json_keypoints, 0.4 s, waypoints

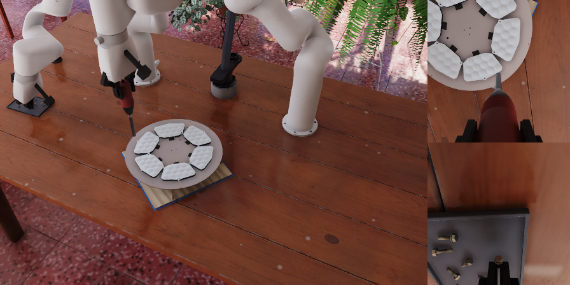R 424 -598 40, 1 -34 -94, 100 2 0, 2. L 474 -85 314, 1 3 -100, 98 -18 1, 36. Camera 1195 552 1015, -64 -32 -70, -44 90 0
{"right": {"points": [423.3, -556.7, 152.7, 413.3, -597.9, 39.9, 435.1, -597.4, 39.9]}, "left": {"points": [472.9, -88.7, 434.3, 502.1, -90.4, 314.6, 446.5, -80.5, 314.2]}}

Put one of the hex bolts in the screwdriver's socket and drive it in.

{"right": {"points": [435.2, -513.8, 198.3, 416.3, -531.1, 80.7, 436.1, -529.1, 78.9]}, "left": {"points": [467.9, -92.5, 446.9, 478.2, -92.4, 326.9, 458.9, -87.3, 326.9]}}
